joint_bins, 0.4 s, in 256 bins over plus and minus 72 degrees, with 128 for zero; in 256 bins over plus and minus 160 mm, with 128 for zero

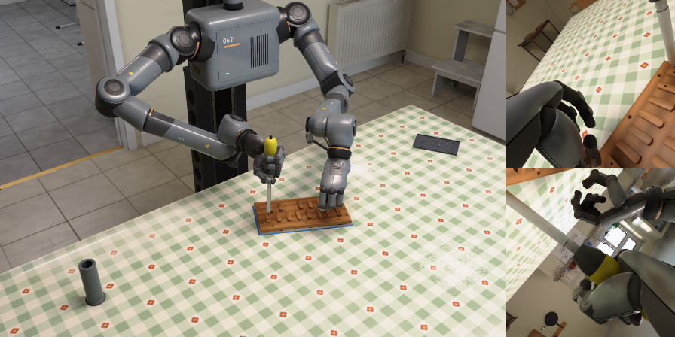R joints 40 74 -69 117 -37 -52 25, 629 -233 209, 84 -54 -4, 54 84 -6, 0, tips 38 57 105, 24 36 71, 6 36 70, -12 32 64. L joints 51 13 -44 73 41 -63 8, 666 -67 70, 0 -1 -100, -72 70 0, 1, tips 17 -34 107, 25 -59 109, 6 -44 75, -13 -40 67. Torso joints 597. Base. Camera 1553 -824 950, -72 43 -55, 52 86 -2

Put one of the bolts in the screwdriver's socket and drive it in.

127 127 128 127 127 128 128 0 128 128 128 128 128 128 128 128 128 128 128 128 128 128 128 128 128 128 128 3 128 128 128 128 128 128 128 128 128 128 128 128 128 128 128 128
